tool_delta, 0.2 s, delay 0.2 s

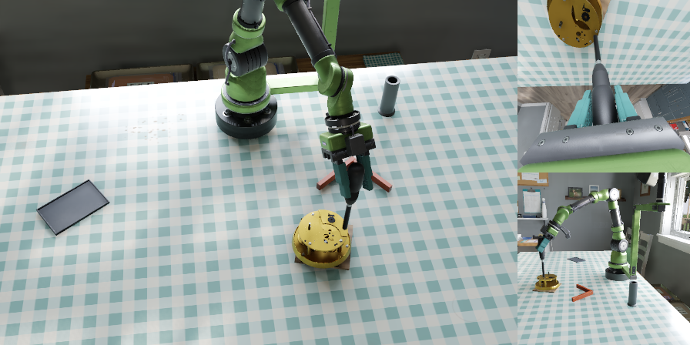R 192 979 793, 22 82 -53, 92 0 39, 39. Camera 1974, 0 76 65, 100 0 0

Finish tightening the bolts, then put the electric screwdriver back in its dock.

R490484515500500500490
